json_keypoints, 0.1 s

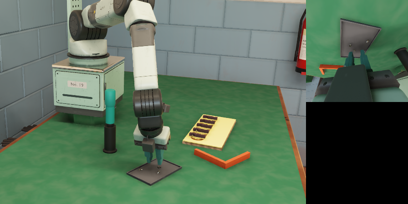R 357 -375 43, 2 42 -91, -100 6 0, 22. Camera 577 -1385 552, -21 93 -31, 97 24 4
{"arm": {"points": [354.0, -425.6, 152.2, 378.0, -376.4, 43.3, 335.7, -374.0, 43.3]}}

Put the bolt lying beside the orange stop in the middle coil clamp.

{"arm": {"points": [368.0, -432.4, 149.8, 379.8, -372.1, 44.1, 334.2, -380.7, 44.3]}}
